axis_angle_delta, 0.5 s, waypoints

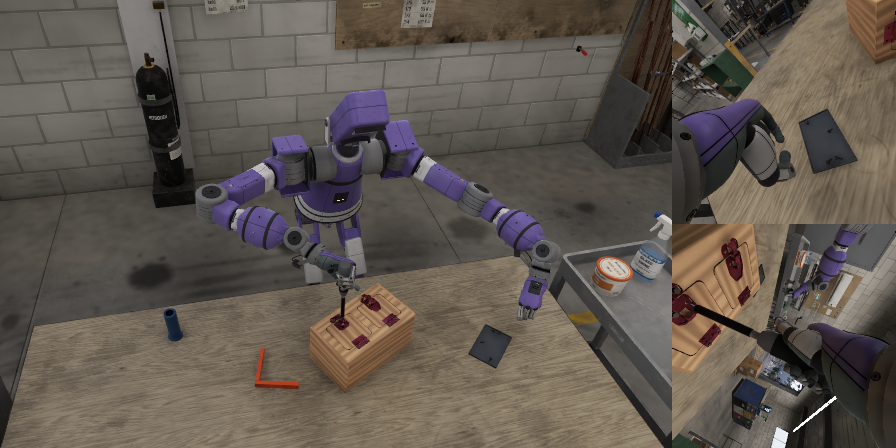R 588 -137 323, 95 3 -32, -6 100 -7, 0, tips 65 96 78, 21 30 72, 6 27 61, -11 24 57. L 635 428 132, 0 1 -100, -76 65 1, 7, tips 17 -31 107, 18 -62 108, 6 -43 74, -10 -40 66. Base. Camera 1486 -469 1386, -73 23 -64, 27 96 3

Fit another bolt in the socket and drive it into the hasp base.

right position: 0.2 0.5 -0.8; rotation: -0.04 1.00 0.01 0.3; thumb: 0.0 -0.1 0.2; index: 0.1 0.0 -0.5; middle: -0.1 0.3 -0.2; ring: 0.0 0.3 -0.6
left position: 0.0 0.0 0.0; gripper: 0.7; thumb: 0.0 0.0 0.0; index: 0.0 0.0 0.0; middle: 0.0 0.0 0.0; ring: 0.0 0.0 0.0
base: 0.0 0.0 0.0
